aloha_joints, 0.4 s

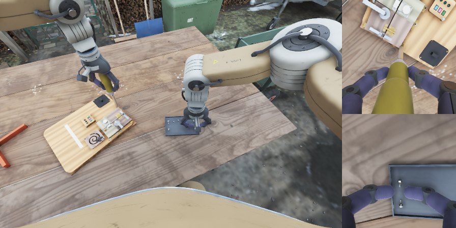R joints 91 -5 -121 75 -67 6 83, 389 -106 18, 0 -12 -99, 4 99 -12, 12, tips 0 -14 130, 0 14 130. L joints 105 19 -114 68 -75 18 38, 492 248 152, 2 -1 -100, 19 98 -1, 22, tips 0 19 145, 0 -20 146. Torso joints 483. Base. Head 0 57. Camera 94 1 578, 54 0 -84, 0 -100 0
[1.830, 0.335, -1.987, 1.185, -1.311, 0.313, 0.662, 0.17, 0.000, 0.019, 0.145, 0.000, -0.020, 0.146, 1.583, -0.080, -2.108, 1.312, -1.164, 0.098, 1.449, 0.09, 0.000, -0.014, 0.130, 0.000, 0.014, 0.130, 0.483, 0.000, 0.000, 0.000, -0.001, 0.994]

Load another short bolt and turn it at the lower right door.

[1.829, 0.335, -1.987, 1.185, -1.310, 0.312, 0.663, 0.05, 0.000, -0.010, 0.130, 0.000, 0.025, 0.117, 1.583, -0.080, -2.108, 1.311, -1.165, 0.098, 1.450, 0.09, 0.000, -0.014, 0.130, 0.000, 0.014, 0.130, 0.483, 0.000, 0.000, -0.001, -0.002, 0.994]
